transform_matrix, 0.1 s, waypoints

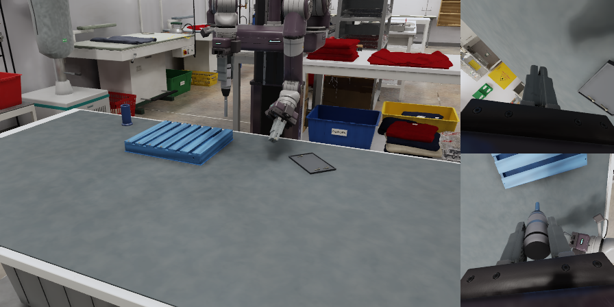R 473 6 284, 0 -1 -100, -100 9 0, 33. L 443 168 83, 79 -5 -61, -38 74 -55, 2. Base. Camera 1628 515 532, -85 -36 -38, -39 92 0
right matrix: -0.086 -0.996 0.002 0.473 -0.996 0.085 -0.014 0.006 0.014 -0.004 -1.000 0.284; gripper: 0.033
left matrix: -0.479 -0.377 0.793 0.443 -0.668 0.743 -0.050 0.168 -0.570 -0.554 -0.607 0.083; gripper: 0.002
base: 0.000 0.000 0.000

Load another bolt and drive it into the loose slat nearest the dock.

right matrix: 0.005 -1.000 0.002 0.472 -1.000 -0.005 -0.015 0.008 0.015 -0.002 -1.000 0.288; gripper: 0.000
left matrix: -0.462 -0.124 0.878 0.448 -0.450 0.886 -0.112 0.143 -0.764 -0.447 -0.465 0.093; gripper: 0.000
